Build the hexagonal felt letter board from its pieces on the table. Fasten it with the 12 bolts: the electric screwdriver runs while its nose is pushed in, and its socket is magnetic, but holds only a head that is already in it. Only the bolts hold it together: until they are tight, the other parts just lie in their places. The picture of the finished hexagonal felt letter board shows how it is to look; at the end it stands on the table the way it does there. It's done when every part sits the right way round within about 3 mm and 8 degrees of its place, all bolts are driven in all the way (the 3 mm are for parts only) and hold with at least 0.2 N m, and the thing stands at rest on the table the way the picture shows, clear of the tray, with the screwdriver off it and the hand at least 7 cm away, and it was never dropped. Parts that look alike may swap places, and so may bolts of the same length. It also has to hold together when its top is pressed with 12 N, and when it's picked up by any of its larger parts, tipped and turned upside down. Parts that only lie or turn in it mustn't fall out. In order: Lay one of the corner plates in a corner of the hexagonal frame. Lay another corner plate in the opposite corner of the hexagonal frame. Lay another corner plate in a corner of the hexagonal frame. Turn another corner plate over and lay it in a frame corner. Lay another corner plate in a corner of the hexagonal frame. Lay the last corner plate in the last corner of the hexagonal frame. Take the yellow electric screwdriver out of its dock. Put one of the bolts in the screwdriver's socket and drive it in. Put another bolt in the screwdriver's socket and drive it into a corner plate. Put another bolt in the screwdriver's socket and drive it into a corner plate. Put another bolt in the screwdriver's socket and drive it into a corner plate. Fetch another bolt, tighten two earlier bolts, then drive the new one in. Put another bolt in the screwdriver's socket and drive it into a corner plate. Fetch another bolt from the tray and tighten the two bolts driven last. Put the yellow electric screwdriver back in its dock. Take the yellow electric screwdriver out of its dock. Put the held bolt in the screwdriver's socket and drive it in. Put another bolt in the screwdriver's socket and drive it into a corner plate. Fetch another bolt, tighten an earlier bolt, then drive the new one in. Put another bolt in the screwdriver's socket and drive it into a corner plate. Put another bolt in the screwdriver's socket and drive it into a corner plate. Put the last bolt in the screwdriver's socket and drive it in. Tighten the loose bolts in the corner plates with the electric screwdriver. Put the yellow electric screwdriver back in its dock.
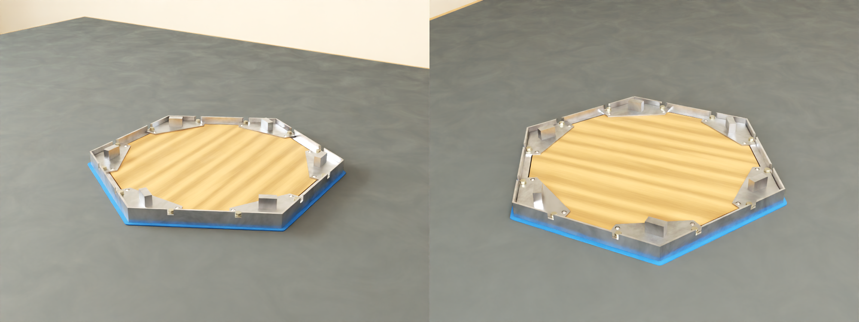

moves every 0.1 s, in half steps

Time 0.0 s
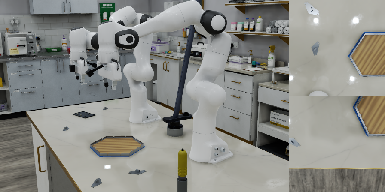C513 R407588729500600500546500411080e489510812 L459579632500600499454501589080e575510660

hold
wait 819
R499502502500500500460 L500502500500500500460
R495510506500498500460 L504510497500504500460
R489520513500494500460 L510522494500508500460
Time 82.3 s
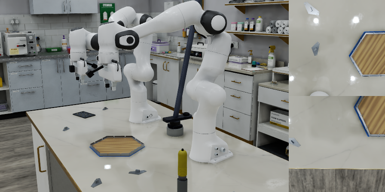C513 R406589730500600500547500412069e489510812 L459580632500600499456501590056e575510660

R480538521500490500460 L517540488500512500467
R472554533500488500468 L523558485500516500500
R464570545500484500500 L530576481500522500500
R461576550500480500500 L533586479500526500500
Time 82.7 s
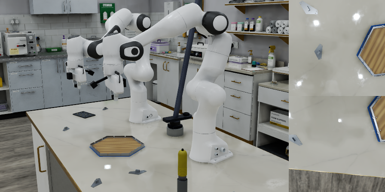C513 R400602737500600500557500418030e486510811 L465594628501600500469501595030e576510659

R461580552500480500500 L534590477500526500500
R459580551499482502500 L534592477499526502500
R459578551499482502500 L536590478499526502500
R460578549500480500500 L537590476500526500500
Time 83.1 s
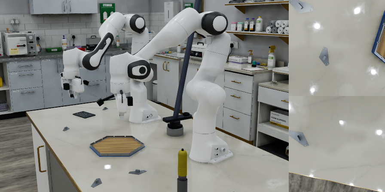C513 R391619748501600500569500428030e478510807 L472614623500600500490500599030e574510657

R458580548500480500500 L535590475500526500500
R457580550499482502500 L535592475500524500500
R459580551499482502500 L534590477499524502500
R459580551499480502500 L534590477499526502500
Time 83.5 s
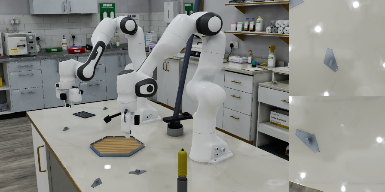C513 R382637759501600500579499439030e466513802 L480634618500600500510500600030e566510653

R460580549499480502500 L537592476500526500500
R459578551501482503500 L537590476498524499500
R463576546502484501500 L532586480497522501500
R468572538500486500500 L525580486499518502500
